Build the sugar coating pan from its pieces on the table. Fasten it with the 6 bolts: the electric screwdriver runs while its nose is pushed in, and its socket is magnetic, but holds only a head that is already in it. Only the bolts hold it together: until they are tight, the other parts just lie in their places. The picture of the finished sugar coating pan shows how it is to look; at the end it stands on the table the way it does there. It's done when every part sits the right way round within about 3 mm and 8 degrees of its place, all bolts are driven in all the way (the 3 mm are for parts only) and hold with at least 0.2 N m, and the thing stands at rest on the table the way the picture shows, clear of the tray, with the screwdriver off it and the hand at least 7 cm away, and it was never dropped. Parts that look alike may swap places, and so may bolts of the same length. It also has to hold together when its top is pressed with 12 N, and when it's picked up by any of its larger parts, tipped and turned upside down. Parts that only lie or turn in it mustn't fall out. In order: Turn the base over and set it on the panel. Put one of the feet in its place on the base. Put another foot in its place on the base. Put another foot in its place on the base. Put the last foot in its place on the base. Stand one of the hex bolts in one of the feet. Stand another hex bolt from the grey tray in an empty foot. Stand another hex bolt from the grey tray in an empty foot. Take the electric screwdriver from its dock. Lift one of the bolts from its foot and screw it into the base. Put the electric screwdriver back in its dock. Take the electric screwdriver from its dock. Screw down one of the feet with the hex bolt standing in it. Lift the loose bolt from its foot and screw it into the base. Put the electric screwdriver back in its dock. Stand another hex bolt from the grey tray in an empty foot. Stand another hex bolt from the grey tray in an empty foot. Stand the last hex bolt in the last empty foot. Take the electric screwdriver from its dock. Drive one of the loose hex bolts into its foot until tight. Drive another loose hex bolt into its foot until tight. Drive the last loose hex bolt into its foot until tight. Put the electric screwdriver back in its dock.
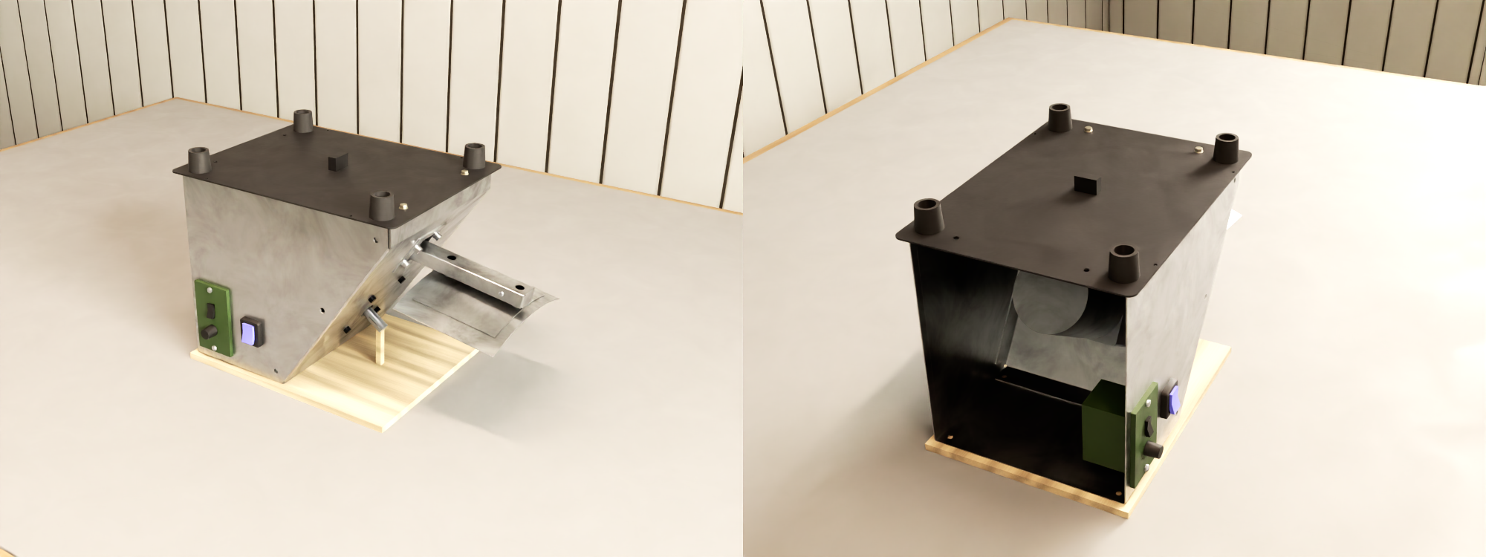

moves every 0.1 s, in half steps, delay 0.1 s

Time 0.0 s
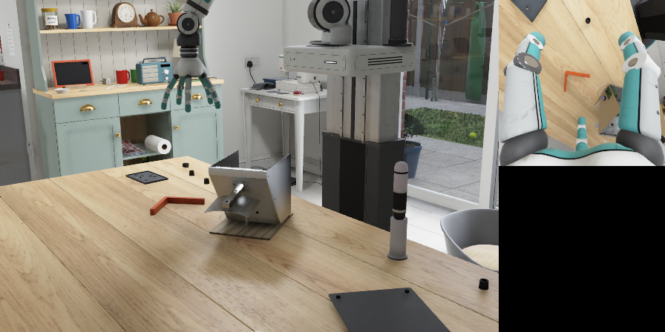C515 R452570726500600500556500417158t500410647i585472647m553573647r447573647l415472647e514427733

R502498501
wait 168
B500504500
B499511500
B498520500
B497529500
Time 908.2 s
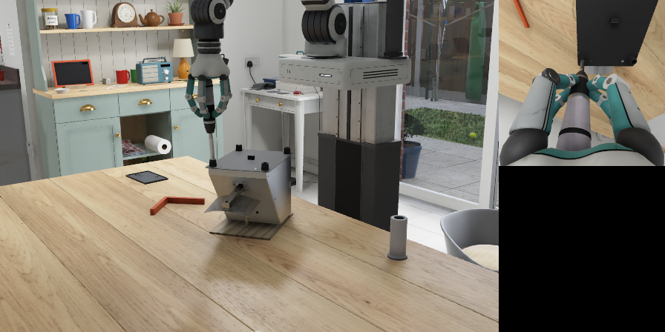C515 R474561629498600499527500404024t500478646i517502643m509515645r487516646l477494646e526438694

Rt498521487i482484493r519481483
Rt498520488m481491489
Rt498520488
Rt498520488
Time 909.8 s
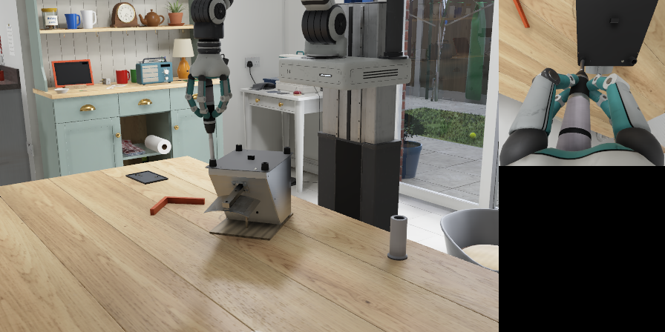C515 R474561629498600499527500404024t500478646i517502643m509515645r488517646l477495646e526438694

Rt498521488
Rt498521487
Rt498521487
Rt498521487r518479482
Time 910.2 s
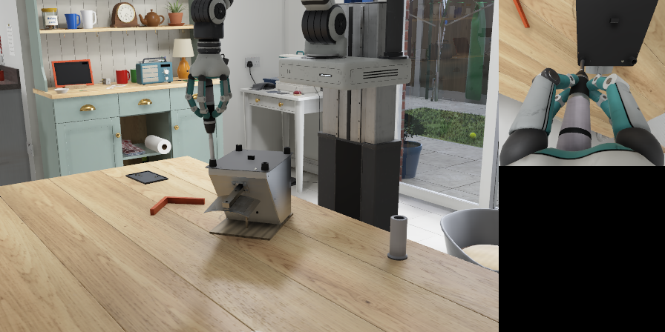C515 R474561629498600499527500404024t500478646i517502643m509515645r488517646l477495646e526438694

Rt498521487
Rt498521488
Rt498521488
Rt498521488
Rt498521488
Rt498521487
Rt498521487m482493490
Rt498521487
Rt498521487
Rt498521488r517479482
Rt498521488
Rt498520488
Rt498520488
Rt498521488
Rt498521487
Rt498521488
Rt498520488
Rt498520488
Rt498521488m483493491r517478482
Rt498521488
Rt498520488
Rt498520489
Rt498521488
Rt498521488
Rt498521488
Rt498521488
Rt498521488
Rt498521488
Rt498521488
Rt498521488
Rt498521488
Rt498521488i483485494
Rt498521488
Rt498521488
Rt498521488
Rt498521488
Rt498521488
Rt498521488
Rt498521488
R502494504t498521488
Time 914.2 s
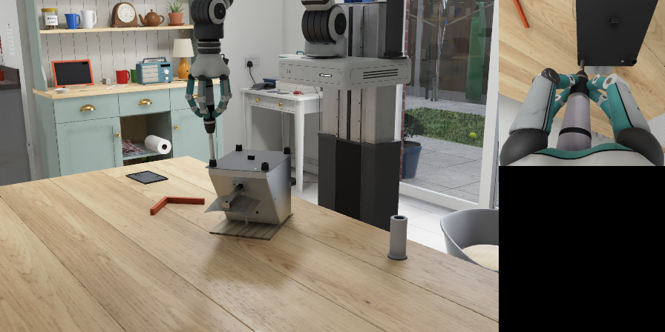C515 R474561629498600499527500404024t500478646i517502643m509515645r488516646l477495646e526438694

R501486503t498521488r516477481
R501470503t498521487
R499454504t498522487m484493491
R505446513500504500500t498521488
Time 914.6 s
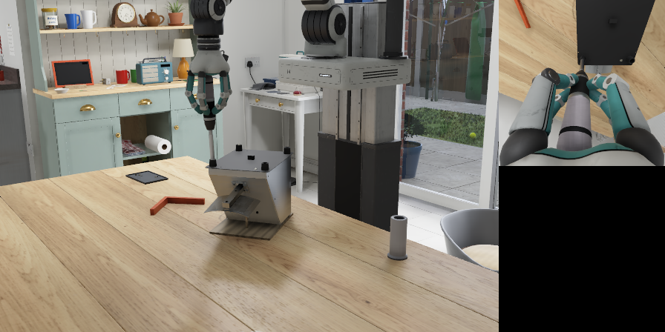C515 R474558629498600500527500404024t500477646i518501644m509515645r488516646l477494646e527437695

R513446523502512501500t498520488
R521462541505534503500t498520488
R527484557508556506500t498521488
R529496561510566507500t498521488m484494492r516478482
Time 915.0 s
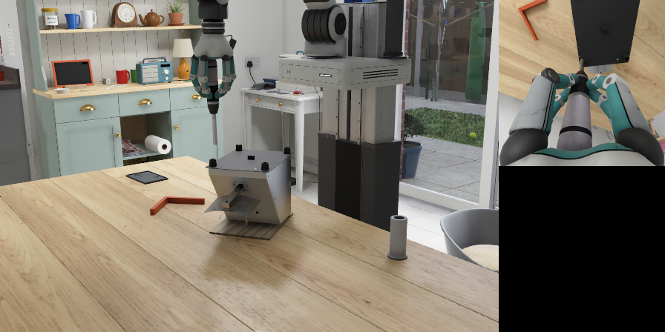C515 R477549635497600503509503400024t500477646i518501644m509515645r488516646l477494646e532432700

R526498554509568508500t498521488
R522498549509568511500t498521488
R521498548509568511500t498521488
R522498546508568513500t498521488
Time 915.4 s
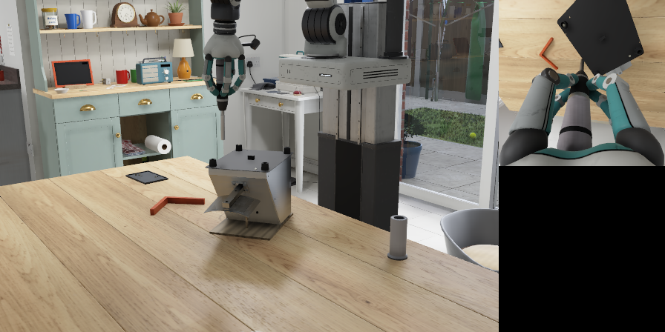C515 R483550648493599513454508412024t500477646i518501644m508516645r488516646l477494646e537428706

R522496546507568514500t498521488m485493492r515477482
R525498549506568516500t498521488
R526498551505568518500t498521488
R527504557504564519500t498521488
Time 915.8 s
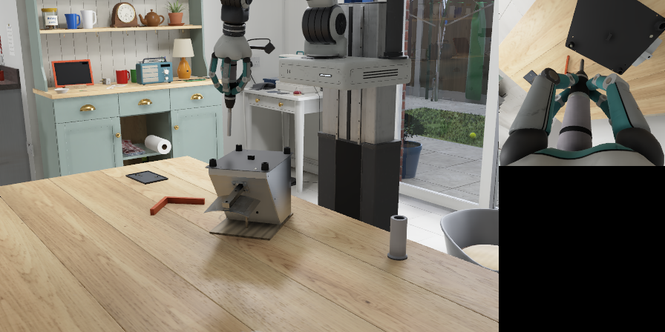C515 R487550657490597521419504441024t500477646i518501644m508516645r488516646l477494646e540427709

R527510560505558518500t498521488
R520522545504538512500t498521488
R510530521t498521488
R504524508500502500500t498521488
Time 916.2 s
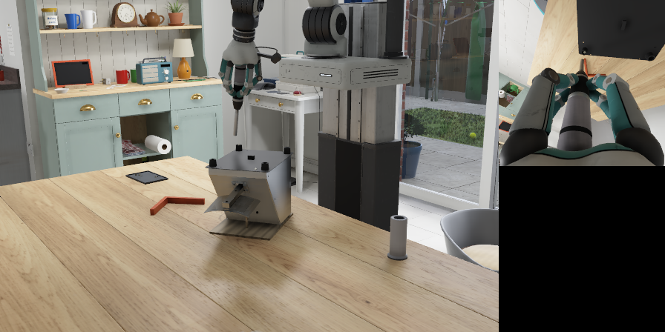C515 R491554667487595527404495472024t500477646i518501644m508516645r488516646l477494646e543425712

R501510503t498521488m486493492
R501502506t498521488i482486493
Rt498521488r514477482
Rt498521488
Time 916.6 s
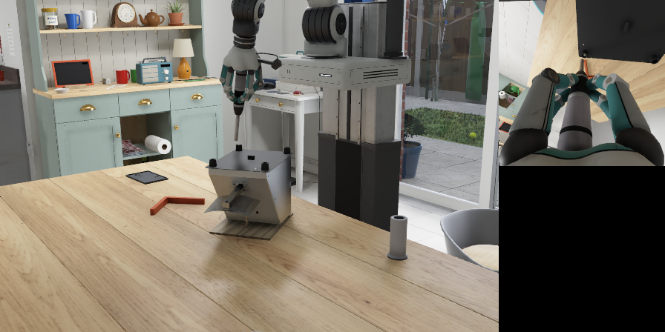C515 R492557667488595527404496472024t500477646i518501644m508516645r488516646l477494646e542426710

Rt498521488
Rt498521488
Rt498521488
Rt498521488
Rt498521488
Rt498521488
Rt498521488
Rt498521488
Rt498521488
Rt498521488r513477483
Rt498521488
Rt498521488m487493493
Rt498521488
Rt498521488
Rt498521488
Rt498521488
Rt498521488
Rt498521488
Rt498521488
Rt498521488
Rt498521488
Rt498521488
Rt498521488
Rt498521488
Rt498521488m488493493l535508476
Rt498521488
Rt498521488
Rt498521488r512477483
Rt498521488
Rt498521488
Rt498521488l535509475
Rt498521488
Rt498521488
Rt498521488
Rt498521488
Rt498521488
Rt498521488
Rt498521488
Rt498521488
Rt498521488
Rt498521488
Rt498521488
R503498495t498521488m489493493
R510502485503500499500t498521488
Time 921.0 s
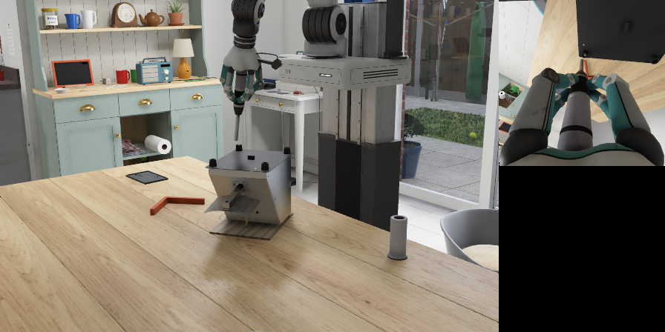C515 R492557667488595527404496472024t500477646i518500644m508516645r488515646l478494646e542426710

R512506482t498521488
R511508488t498521488
R507504497t498521487
R503500502t498521487
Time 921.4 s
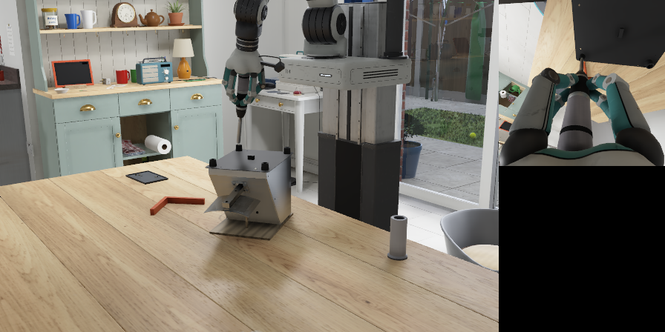C515 R493558663488595528404496472024t500477646i518500644m509515645r488515646l478494646e541427707

Rt498521487
Rt498521488
Rt498521488r511478484
Rt498521488
Rt498521488
Rt498521488
Rt498521488
Rt498521488
Rt498521488
R501498503t498521488
Rt498521488
R501500503t498521488
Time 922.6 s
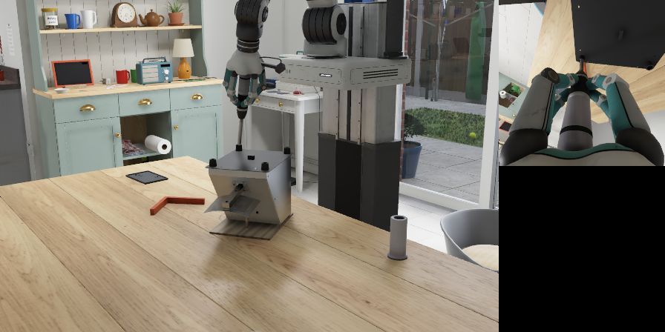C515 R494559663488595528404496472024t500477646i518500644m509515645r488515646l478494646e541427706

Rt498521488
Rt498521488
R502498504t498521487
R502500504t498521487l535508475
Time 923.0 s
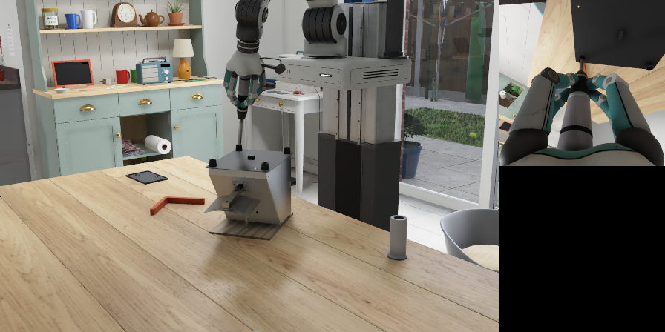C515 R494559663488595528404496472024t500477646i518500644m509515645r488515646l478494646e540427706

Rt498521487
R501498503t498521488m490493494
Rt498521488
Rt498521488
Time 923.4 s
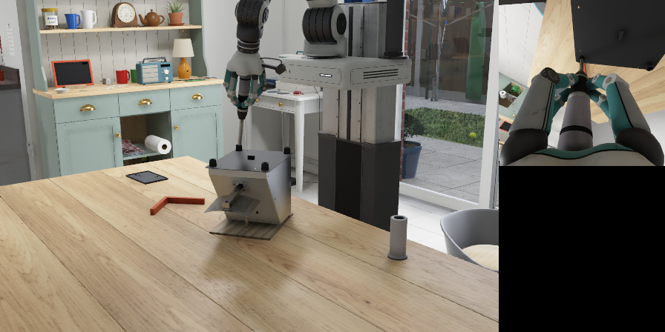C515 R494559663488595528404496472024t500477646i518500644m509515645r488515646l478494646e541427706

Rt498521488
Rt498521488
Rt498521488
R499498504t498521488
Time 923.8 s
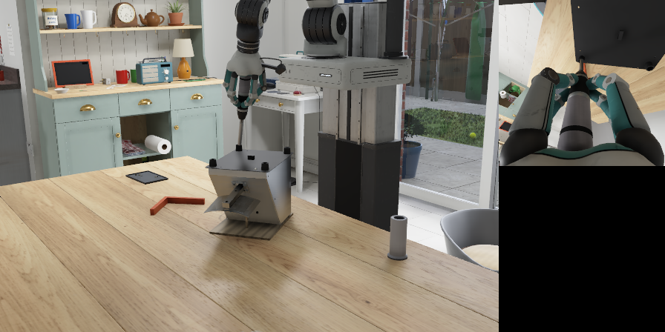C515 R494559663488595528404496472024t500477646i518500644m509515645r488515646l478494646e540427706

R498500506t498521488
R499500509t498521488
R499500509t498521488
R499500509t498521488
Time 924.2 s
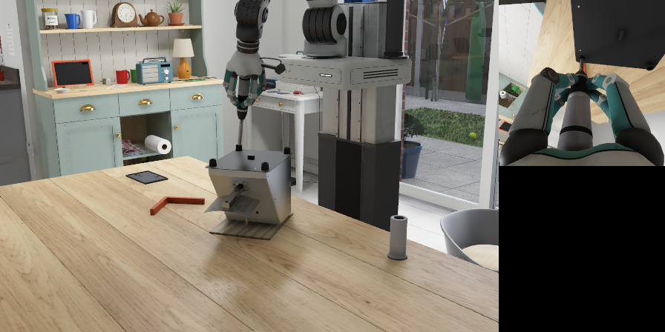C515 R494559664488595528404496472024t500477646i518500644m509515645r488515646l478494646e540427706

R498500511t498521488
R498498511t498521488
R499498509t498521488r510478485
R498500506t498521488
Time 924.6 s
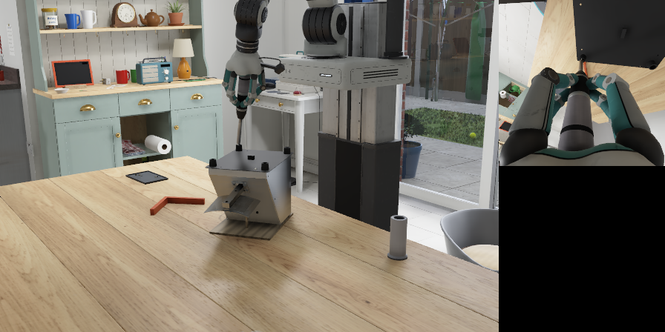C515 R493559665488595528404496472024t500477646i518500644m509515645r488515646l478494646e541427707

R498498506t498522488
R500498507t498522488
Rt498522488
Rt498522487
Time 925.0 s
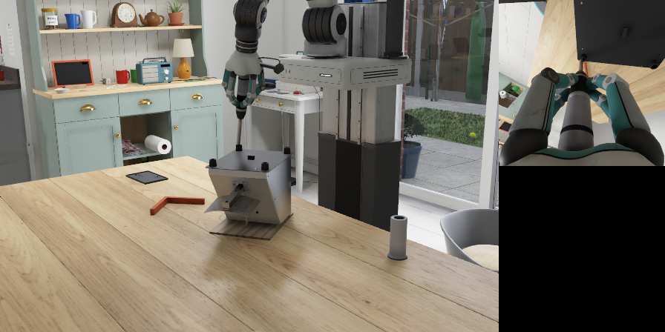C515 R493559666488595528404496472024t500477646i518500644m509515645r488515646l478494646e541427708

Rt498522487
Rt498522487
Rt498522487
Rt498522487i481487492
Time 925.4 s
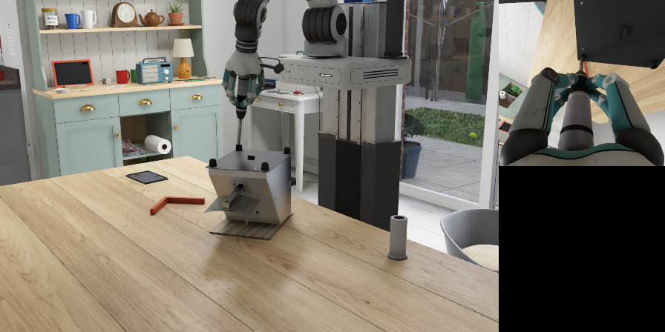C515 R493559666488595528404496472024t500477646i518500644m509515645r488515646l478494646e541427708

Rt498522487
Rt498522487
Rt498522487
Rt498522487
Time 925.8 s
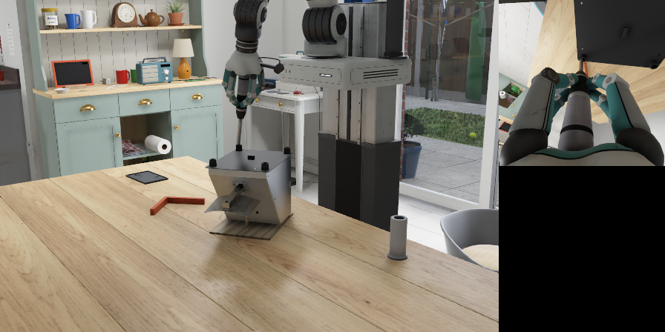C515 R493559666488595528404496472024t500477646i518500644m509515645r488515646l478494646e541427708

Rt498522487
R499498504t498522487
R498496506497500498500t498522487
R495494514490500493500t498522487m490493494
R493492522486500493500t498522487
R489492527481500492500t498522487
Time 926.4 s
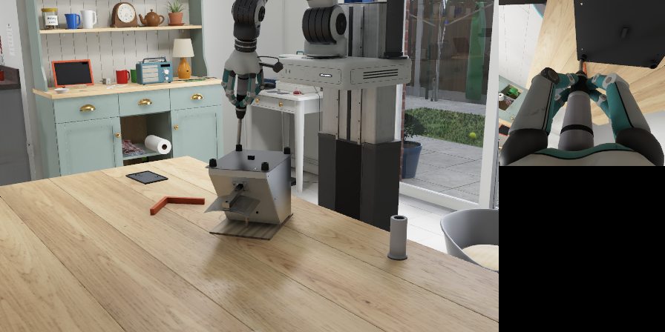C515 R493559667490596525404497472024t500477646i518500644m509515645r488515646l478494646e541426710

R490492529481502492500t498522487
R490494529481500492500t498522487
R490496525483500493500t498522487
R493498522486500495500t498522487
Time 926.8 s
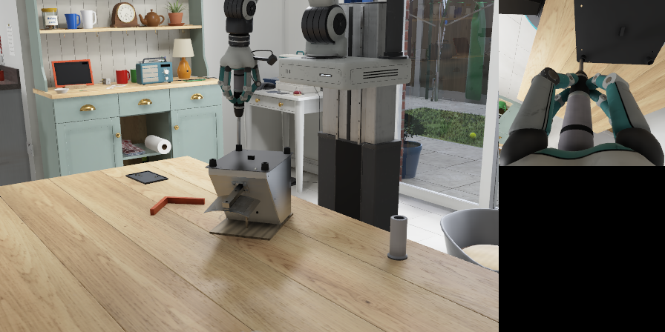C515 R491558672496599511404499472024t500477646i518500644m509515645r488515646l478494646e543424717

R496498517491500496500t498522487r509479486
Rt498522487
R499498504t498522487
Rt498522487
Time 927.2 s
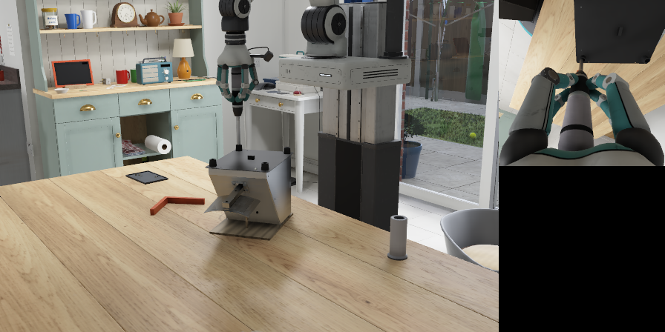C515 R490558674499600503404500473024t500477646i518500644m509515645r488515646l478494646e543423721

Rt498522487
Rt498522487l535508475
Rt498522487
Rt498522487
